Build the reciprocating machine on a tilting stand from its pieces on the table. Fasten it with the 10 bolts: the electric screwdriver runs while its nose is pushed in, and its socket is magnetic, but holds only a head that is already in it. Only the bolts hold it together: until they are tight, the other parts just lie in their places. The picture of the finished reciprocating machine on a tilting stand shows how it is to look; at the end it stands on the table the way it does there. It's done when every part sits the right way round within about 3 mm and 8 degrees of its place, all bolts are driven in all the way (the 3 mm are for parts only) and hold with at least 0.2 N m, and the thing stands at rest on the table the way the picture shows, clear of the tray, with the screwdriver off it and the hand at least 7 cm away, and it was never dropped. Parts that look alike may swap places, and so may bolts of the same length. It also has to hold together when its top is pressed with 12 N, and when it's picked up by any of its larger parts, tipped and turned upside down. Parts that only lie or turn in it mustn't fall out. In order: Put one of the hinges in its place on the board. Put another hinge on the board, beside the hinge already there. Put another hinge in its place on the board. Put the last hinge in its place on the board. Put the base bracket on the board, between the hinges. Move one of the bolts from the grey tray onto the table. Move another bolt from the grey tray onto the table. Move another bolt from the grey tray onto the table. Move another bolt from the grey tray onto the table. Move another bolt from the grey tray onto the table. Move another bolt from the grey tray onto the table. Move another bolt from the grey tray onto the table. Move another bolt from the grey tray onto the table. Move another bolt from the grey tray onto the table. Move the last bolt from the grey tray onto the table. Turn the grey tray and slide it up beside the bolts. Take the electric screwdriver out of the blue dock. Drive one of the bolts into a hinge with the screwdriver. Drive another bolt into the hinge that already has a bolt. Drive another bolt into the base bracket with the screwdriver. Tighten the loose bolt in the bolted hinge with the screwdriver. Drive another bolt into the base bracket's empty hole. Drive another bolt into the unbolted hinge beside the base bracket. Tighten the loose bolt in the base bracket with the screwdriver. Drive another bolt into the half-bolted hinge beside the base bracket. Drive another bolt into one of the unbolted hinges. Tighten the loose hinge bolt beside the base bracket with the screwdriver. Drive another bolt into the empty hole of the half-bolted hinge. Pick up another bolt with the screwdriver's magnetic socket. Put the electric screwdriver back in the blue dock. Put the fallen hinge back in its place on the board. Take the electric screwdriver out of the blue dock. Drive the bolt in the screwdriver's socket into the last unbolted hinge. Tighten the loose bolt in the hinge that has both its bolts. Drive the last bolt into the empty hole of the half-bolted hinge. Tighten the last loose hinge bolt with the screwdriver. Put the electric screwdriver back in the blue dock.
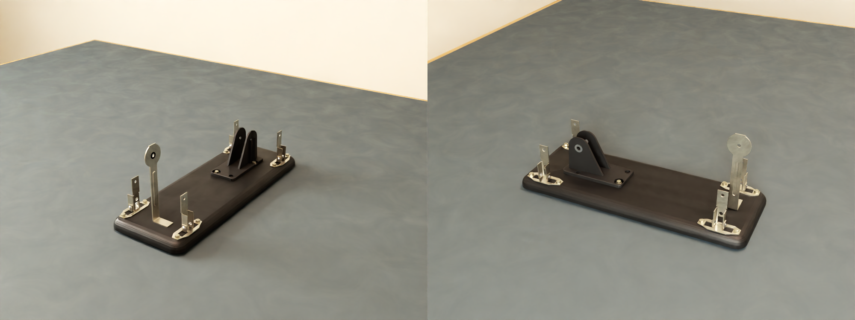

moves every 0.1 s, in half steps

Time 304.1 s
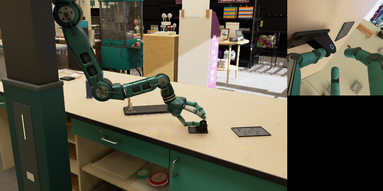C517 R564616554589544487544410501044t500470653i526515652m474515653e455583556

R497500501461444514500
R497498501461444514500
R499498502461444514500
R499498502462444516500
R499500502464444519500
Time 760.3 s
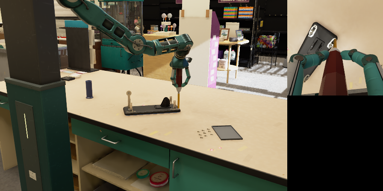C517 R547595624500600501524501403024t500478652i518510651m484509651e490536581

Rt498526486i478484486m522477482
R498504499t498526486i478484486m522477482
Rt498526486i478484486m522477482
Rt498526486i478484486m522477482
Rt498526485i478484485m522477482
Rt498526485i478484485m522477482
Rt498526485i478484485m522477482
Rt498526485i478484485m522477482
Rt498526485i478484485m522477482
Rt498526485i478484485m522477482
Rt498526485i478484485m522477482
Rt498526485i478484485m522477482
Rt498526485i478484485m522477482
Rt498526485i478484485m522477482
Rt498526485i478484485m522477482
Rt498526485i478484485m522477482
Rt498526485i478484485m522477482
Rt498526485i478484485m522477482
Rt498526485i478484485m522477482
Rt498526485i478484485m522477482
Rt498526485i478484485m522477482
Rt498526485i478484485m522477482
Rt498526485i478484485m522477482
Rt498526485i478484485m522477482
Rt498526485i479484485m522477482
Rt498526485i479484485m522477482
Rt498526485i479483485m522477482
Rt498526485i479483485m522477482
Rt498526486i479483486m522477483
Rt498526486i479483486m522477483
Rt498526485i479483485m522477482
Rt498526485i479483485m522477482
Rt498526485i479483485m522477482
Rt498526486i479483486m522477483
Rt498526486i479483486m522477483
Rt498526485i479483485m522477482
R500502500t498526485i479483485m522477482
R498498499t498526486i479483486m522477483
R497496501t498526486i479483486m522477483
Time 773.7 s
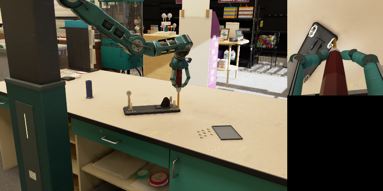C517 R547596624500600502524501403024t500478651i518511651m484509651e490537581

Rt498527485i481481486m521478483
R499508502t498527485i481481486m521478483
Rt498527485i481481486m521478483
Rt498526485i481481486m521478483
R498504499t498526485i481480486m521478483
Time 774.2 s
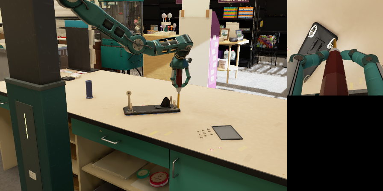C517 R547596624500600501524501403024t500478651i518511651m484509651e490536581

Rt498527485i481480486m521478483
R500502500t498527485i481480486m521478483
R500500500t498527485i481480486m521478483
Rt498526485i481480486m521478483
Rt498527485i481480486m521478483
Rt498527485i481480486m521478483
Rt498527485i481480486m521478483
Rt498527485i481480486m521478483
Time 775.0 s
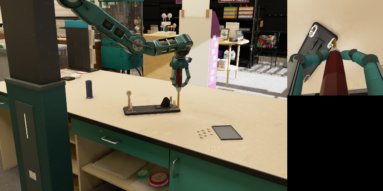C517 R547595624500600501524501403024t500478651i518511651m484509651e490537581

Rt498527485i481480486m521478483
Rt498527485i481480486m521478483
Rt498527485i481480486m521478483
Rt498527485i481480486m521478483
Rt498527485i481480486m521478483
Rt498527485i481480486m521478483
Rt498527485i481480486m521478483
Rt498527485i481480486m521478483
Rt498527485i481480486m521478483
Rt498527485i481480486m521478483
Rt498527485i481480486m521478483
Rt498527485i481480486m521478483
Rt498527485i481480486m520478483
Rt498527485i482480486m520478483
Rt498527485i482480486m520478483
Rt498527485i482480486m520478483
Rt498527485i482480486m520478483
Rt498527485i482480486m520478483
Rt498527485i482480486m520478483
Rt498527485i482480486m520478483
Rt498527485i482480486m520478483
Rt498527485i482480486m520478483
Rt498527485i482480486m520478483
Rt498527485i482479486m520478483
Rt498527485i482479486m520478484
Rt498527485i482479486m520478484
Rt498527485i482479486m520478484
Rt498527485i482479486m520478483
Rt498527485i482479486m520478483
Rt498527485i482479486m520478484
Rt498527485i482479486m520478484
Rt498527485i482479486m520478484
Rt498527485i482479486m520478484
Rt498527485i482479486m520478484
Rt498527485i482479486m520478484
Rt498527485i482479486m520478484
Rt498527485i482479486m520478484
Rt498527485i482479486m520478484
Rt498527485i482479486m520478484
Rt498527485i482479486m520478484
Rt498527485i482479486m520478484
Rt498527485i482479486m520478484
Rt498527485i482479486m520478484
Rt498527485i482479486m520478484
Rt498527485i482479486m520478484
Rt498527485i482479486m520478484
Rt498527485i482479486m520478484
Rt498527485i482479486m520478484
Rt498527485i482479486m520478484
Rt498527485i482479486m520479484
Rt498527485i482479486m520479484
Rt498527485i482479486m520479484
Rt498527485i482479486m520479484
Rt498527485i482479486m520479484
Rt498527485i482479486m520479484
Rt498527485i482479486m520479484
Rt498527485i482479486m520479484
Rt498527485i482479486m520479484
Rt498527485i482478486m520479484
Rt498527485i482478486m520479484
Rt498527485i483478486m520479484
Rt498527485i483478486m520479484
Rt498527485i483478486m520479484
Rt498527485i483478486m520479484
R500492500t498527485i483478486m520479484
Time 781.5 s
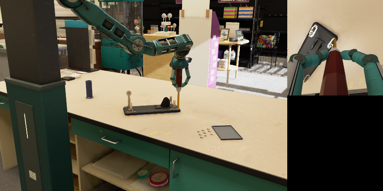C517 R547595624500600501524501403024t500478651i518511651m484509651e490537581

R500476500t498527485i483478486m520479484
R502462501t498527485i483478486m520479484
R500456500t498527485i483478486m520479484
R498468499t498527485i483478486m520479484
R500484500t498527485i483478486m520479484
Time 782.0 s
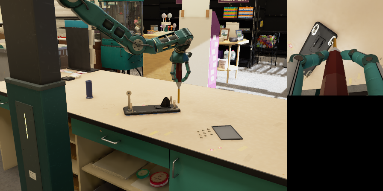C517 R547588624500600501524501403024t500478651i518511651m484509651e490537581

Rt498527485i483478486m520479484
Rt498527485i483478486m520479484
Rt498527485i483478486m520479484
Rt498527485i483478486m520479484
R498496499t498527485i483478486m520479484
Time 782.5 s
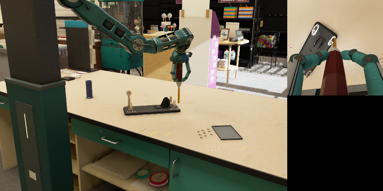C517 R547588624500600501524501403024t500478651i518511651m484509651e490536581

Rt498527485i483478486m520479484
Rt498527485i483478486m520479484
Rt498527485i483478486m520479484
Rt498527485i483478486m520479484
Rt498527485i483478486m520479484
Rt498527485i483478486m520479484
Rt498527485i483478486m520479484
Rt498527485i483478486m520479484
Rt498527485i483478486m520479484
Rt498527485i483478486m520479484
Rt498527485i483478486m520479484
Rt498527485i483478486m520479484
Rt498527485i483478486m520479484
Rt498527485i483478486m520479484
Rt498527485i483478486m520479484
Rt498527485i483478486m520479484
Rt498527485i483478486m520479484
Rt498527485i483478486m520479484
Rt498527485i483478486m520479484
Rt498527485i483478486m520479484
Rt498527485i483478486m520479484
Rt498527485i483477486m520479484
Rt498527485i483477486m520479484
Rt498527485i483477486m520479484
Rt498527485i483477486m520479484
Rt498527485i483477486m520479484
Rt498527485i483477486m520479484
Rt498527485i483477486m520479484
Rt498527485i483477486m520479484
Rt498527485i483477486m520479484
Rt498527485i484477486m520479484
Rt498527485i484477486m520479484
Rt498527485i484477486m520479484
Rt498526485i484477486m520479484
Rt498526485i484477486m520479484
Rt498527485i484477486m520479484
Rt498527485i484477486m520479484
Rt498527485i484477486m520479484
Rt498526485i484477486m520479484
Rt498526485i484477486m520479484
Rt498527485i484477486m520479484
Rt498527485i484477486m520479484
R499496497t498527485i484477486m520479484
R498488493505498498500t498526485i484477486m520479484
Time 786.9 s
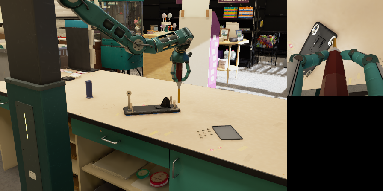C517 R547588624501600501524501403024t500478651i518511651m484509651e490537581

R496486482513498494500t498526485i484477486m520479484
R491498465520496490500t498527485i484477486m520479484
R488516451528494487500t498527485i484477486m520479484
R488524445531496484500t498526485i484477486m520479484
R488526445532498482500t498526485i484477486m520479484
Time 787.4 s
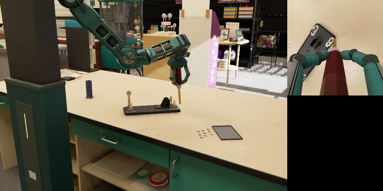C517 R545590613512596524528520406024t500478651i518511651m484509651e481549569

R485526446530500481500t498526485i484477486m520479484
R485526448529504478500t498526485i484477486m520479484
R486526449527508478500t498526485i484477486m520479484
R487526447527510478500t498526485i484477486m520479484
R485528446525512477500t498526485i484477486m520479484
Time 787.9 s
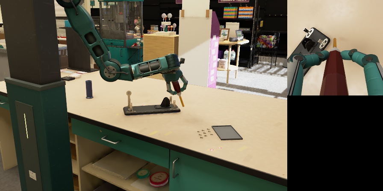C517 R543596601530584545529537412024t500478651i518511651m484509651e464562557

R485528448521516476500t498526485i484477486m520479484
R486528450519520477500t498526485i484477486m520479484
R485526452517520476500t498526485i484477486m520479484
R485526452515522476500t498526485i484477486m520479484
R487528453512526477500t498526485i484477486m520479484
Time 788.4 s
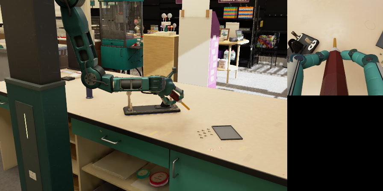C517 R540603588556565551524547415024t500478651i518511651m484509651e446568552

R487526453510528478500t498526485i484477486m520479484
R488526455505530479500t498526485i484477486m520479484
R488526455505532480500t498526485i484477486m520479484
R488526455502532482500t498526485i484476486m520479484
R488524457500532483500t498526485i484476486m520479484
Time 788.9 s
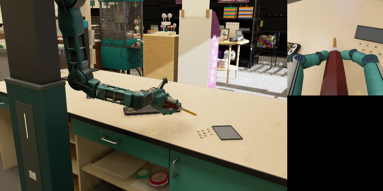C517 R537611574581548533507549413024t500478651i518511651m484509651e432570554

R488524457498534487500t498526485i484476486m520479484
R489522458498534489500t498526485i484476486m520479484
R490520462495534490500t498526485i484476486m520479484
R490520469494528492500t498526485i484476486m520479484
R493520476496522492500t498526485i484476486m520479484
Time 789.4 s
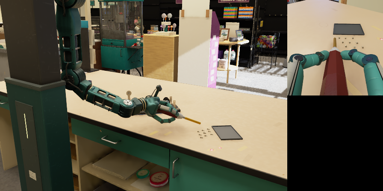C517 R535617563591540507486547413024t500478651i518511651m484509651e423570556

R501522485t498526485i484476486m520479484
R506524494498506499500t498526485i484476486m520479484
R508514496t498526485i484476486m520479484
Rt498526485i484476486m520479484
Rt498526485i484476486m520479484
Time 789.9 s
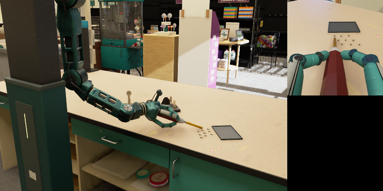C517 R536621561592539502483546413024t500478651i518511651m484509651e426570555

Rt498526485i484476486m520479484
Rt498526485i484476486m520479484
Rt498526485i484476486m520479484
Rt498526485i484476486m520479484
Rt498526485i484476486m520479484
Rt498526485i484476486m520479484
Rt498526485i484476486m520479484
Rt498526485i484476486m520479484
Rt498526485i484476486m520479484
Rt498526485i484476486m520479484
Rt498526486i484476487m520479484
Rt498526486i484476487m520479484
Rt498526486i484476487m520479484
Rt498526485i484476486m520479484
Rt498526485i484476486m520479484
Rt498526486i485476487m520479484
Rt498526486i485476487m520479484
Rt498526486i484476487m520479484
Rt498526486i484476487m520479484
Rt498526486i485476487m520479484
Rt498526486i485476487m520479484
Rt498526486i485476487m520479484
Rt498526486i485476487m520479484
Rt498526486i485476487m520479484
Rt498526486i485476487m520479484
Rt498526486i485476487m520479484
Rt498526486i485476487m520479484
Rt498526486i485476487m520479484
Rt498526486i485476487m520479484
Rt498526486i485476487m520479484
Rt498526486i485476487m520479484
Rt498526486i485476487m520479484
R502498501t498526486i485476487m520479484
R515500501t498526486i485476487m520479484
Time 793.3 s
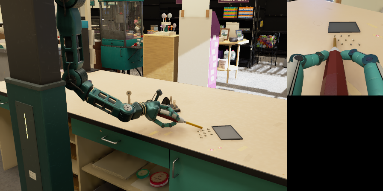C517 R536621562592539503483546413024t500478651i518511651m484509651e426570555

R529500502501498503500t498526486i485476487m520479484
R532500501t498526486i485476487m520479484
R527500501t498526486i485476487m520479484
R523498502t498526486i485476487m520479484
R521498501t498526486i485476487m520479484
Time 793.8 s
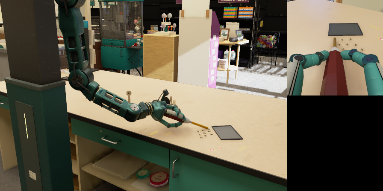C517 R543621562591540504483546413024t500478651i518511651m484509651e433570554

R517498500t498526486i485476487m520479484
R515498499t498526486i485476487m520479484
R511498500t498526486i485476487m520479484
R500500500t498526486i485476487m520479484
R489498500t498526486i485476487m520479484
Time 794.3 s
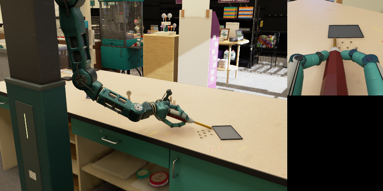C517 R547621562591540504483546413024t500478651i518511651m484509651e436570554

R479500499t498526486i485476487m520479484
R473502499t498526486i485476487m520479484
R473502499t498526486i485476487m520479484
R484504498t498526486i485476487m520479484
R496504499t498526486i485476487m520479484
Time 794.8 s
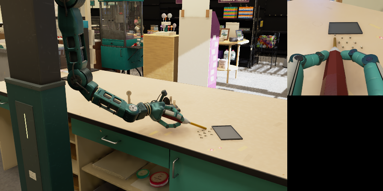C517 R541622562591540504483546413024t500478651i518511651m484509651e431570554

R506502500t498526486i485476487m520479484
R508500501t498526486i485476487m520479484
R506500502t498526486i485476487m520479484
R504498501t498526486i485476487m520479484
Rt498526486i485476487m520479484
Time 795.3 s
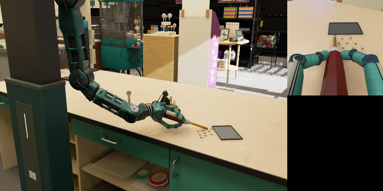C517 R543622562592540504483546413024t500478651i518511651m484509651e433570554

Rt498526486i485476487m520479484
Rt498526486i485476487m520479484
Rt498526486i485476487m520479484
Rt498526486i485476487m520479484
Rt498526486i485476487m520479484
Rt498526486i485476487m520479484
Rt498526486i485476487m520479484
Rt498526486i485476487m520479483
Rt498526486i485476487m520479483
Rt498526486i485476487m520479483
Rt498526486i485476487m520479483
Rt498526486i485476487m520479483
Rt498526486i485476487m520479483
Rt498526486i485476487m520478483
Rt498526486i485476487m520478483
Rt498526486i485476487m520478483
Rt498526486i485476487m520478483
Rt498526486i485476487m520478483
Rt498526486i485476487m520478483
Rt498526486i485476487m520478483
Rt498526486i485476487m520478483
Rt498526486i485476487m520478483
Rt498526486i485476487m520478483
Rt498526486i485476487m520478483
Rt498526486i485476487m520478483
Rt498526486i485476487m520478483
Rt498526486i485476487m520478483
Rt498526486i485476487m520478483
Rt498526486i485476487m520478483
Rt498526486i485476487m521478483
Rt498526486i485476487m521478483
Rt498526486i485476487m521478483
Rt498526486i485476487m521478483
Rt498526486i485476487m521478483
R503498499t498526486i485476487m521478483
R506498500t498526486i485476487m521478483
R511498500t498526486i485476487m521478483
R513498500t498526486i485476487m521478483
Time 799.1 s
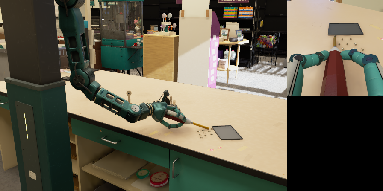C517 R544622562591540504483546413024t500478651i518511651m484509651e434570554

R513498500t498526486i485476487m521478483
R508500501t498526486i485476487m521478483
R506500500t498526486i485476487m521478483
R506498500t498526486i485476487m521478483
R506498500t498526486i485476487m521478483
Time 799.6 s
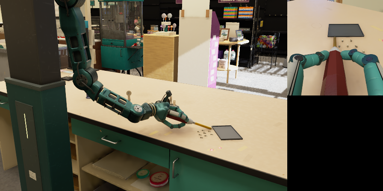C517 R547622562591540504483546413024t500478651i518511651m484509651e437570553

R507498498t498526486i485476487m521478483
Rt498526486i485476487m521478483
Rt498526486i485476487m521478483
R504500499t498526486i485476487m521478483
R498498499t498526486i485476487m521478483
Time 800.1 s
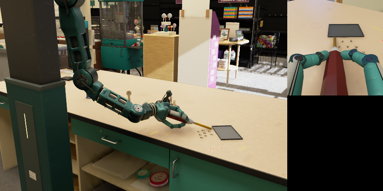C517 R547622562591540504483546413024t500478651i518511651m484509651e438570553

R496498501504504499500t498526486i485476487m521478483
R496500501516508502500t498526486i485476487m521478483
R497500501527510501500t498526486i485476487m521478483
R497498501530512500500t498526486i485476487m521478483
R500498500525510500500t498526486i485476487m521478483
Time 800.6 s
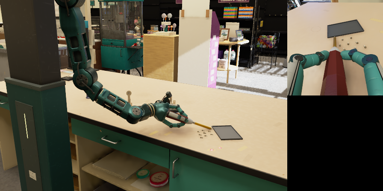C517 R546622562592540504476562425024t500478651i518511651m484509651e437570554

R502498501t498526486i485476487m521478483
R506498500t498526486i485476487m521478483
R508498501t498526486i485476487m521478483
R508498501t498526486i485476487m521478483
Rt498526486i485476487m521478483
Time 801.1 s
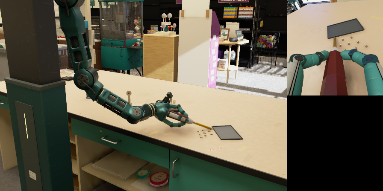C517 R547622562591540504475564427024t500478651i518511651m484509651e438569554

R504500499t498526486i485476487m521478483
R503498499t498526486i485476487m521478483
R498496499496500501500t498526486i485476487m521478483
R492494499489498500500t498526486i485476487m521478482
R485494499484494498500t498526486i485476487m521478483
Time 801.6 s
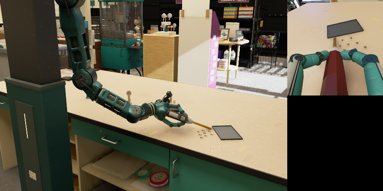C517 R546621562591541503476560424024t500478651i518511651m484509651e436570554

R482494498479490499500t498526486i485476487m521478483
R484496498477490498500t498526486i485476487m521478482
R487498500479492499500t498526486i485476487m521478482
R492498499485494501500t498526486i485476487m521478482
Rt498526486i485476487m521478482
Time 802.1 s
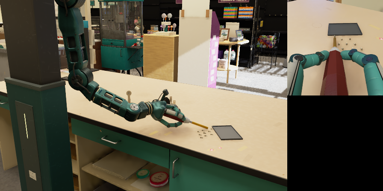C517 R543621562591540503482547414024t500478651i518511651m484509651e432570554

R498498499498498499500t498526486i485476487m521478482
Rt498526486i485476487m521478482
Rt498526486i485476487m521478482
Rt498526486i485476487m521478482
Rt498526486i485476487m521478482
Rt498526486i485476487m521478482
Rt498526486i485476487m521478482
Rt498526486i485476487m521478482
Rt498526486i485476487m521478482
Rt498526486i485476487m521478482
Rt498526486i485476487m521478482
Rt498526486i485476487m521478482
Rt498526486i485476487m521478482
Rt498526486i485476487m521478482
Rt498526486i485476487m521478482
Rt498526486i485476487m521478482
Rt498526486i485476487m521478482
Rt498526486i485476487m521478482
Rt498526486i485476487m521478482
Rt498526486i485476487m521478482
Rt498526486i485476487m521478482
Rt498526486i485476487m521478482
Rt498526486i485476487m521478482
Rt498526486i485476487m521478482
Rt498526486i485476487m521478482
Rt498526486i485476487m521478482
Rt498526486i485476487m521478482
Rt498526486i485476487m521478482
Rt498526486i485476487m521478482
Rt498526486i485476487m521478482
Rt498526486i485476487m521478482
Rt498526486i485476487m521478482
Rt498526486i485476487m521478482
R500500500498500499500t498526486i485476487m521478482
R499500496489494500500t498526486i485476487m521478482
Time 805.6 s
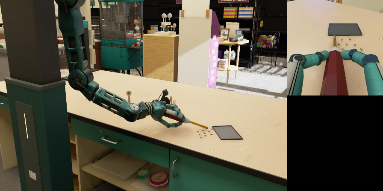C517 R543621562592540503483546413024t500478651i518511651m484509651e432570554

R497500490481486500500t498526486i485476487m521478482
R494500487475482500500t498526486i485476487m521478482
R494504487475484500500t498526486i485476487m521478482
R496504492483490500500t498526486i485476487m521478482
R501504498t498526486i485476487m521478482
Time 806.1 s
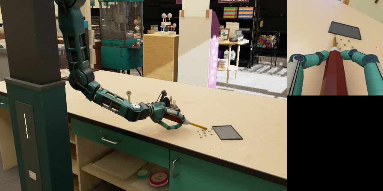C517 R542622559591541507495528404024t500478651i518511651m484509651e433570553

R504502499t498526486i485476487m521478482
R506500500t498526486i486476487m521478482
R506500500t498526486i486476487m521478482
R506500500t498526486i486476487m521478482
Rt498526486i486477487m521478482
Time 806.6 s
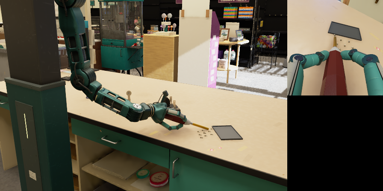C517 R543622559591541507495528404024t500478651i518511651m484509651e435570553

Rt498526486i486477487m521478482
Rt498526486i486477487m521478482
Rt498526486i486477488m521478482
Rt498526486i486477488m521478482
Rt498526486i486477488m521478482
Rt498526486i486477488m521478482
Rt498526486i486477488m521478482
Rt498526486i486477488m521478482
Rt498526486i486477488m521478482
Rt498526486i486477488m521478482
Rt498526486i486477488m521478482
Rt498526486i486477488m521478482
Rt498526486i486477488m521478482
Rt498526486i486477488m521478482
Rt498526486i486477488m521478482
Rt498526486i486477488m521478482
Rt498526486i486477488m521478482
Rt498526486i486477488m521478482
Rt498526486i486477488m521478482
Rt498526486i486477488m521478482
Rt498526486i486477488m521478482
Rt498526486i486477488m521478482
Rt498526486i486477488m521478482
Rt498526486i486477488m521478482
Rt498526486i486477488m521478482
Rt498526486i486477488m521478482
Rt498526486i486477488m521478482
Rt498526486i486477488m521478482
Rt498526486i486477488m521478482
Rt498526486i486477488m521478481
Rt498526486i486477488m521478481
Rt498526486i486477488m521478481
Rt498526486i486477488m521478482
Rt498526486i486477488m521478482
R501498503t498526486i486477488m521478482
R505498504t498526486i486477488m521478482
R509496503t498526486i486477488m521478482
R512498502t498526486i486477488m521478482
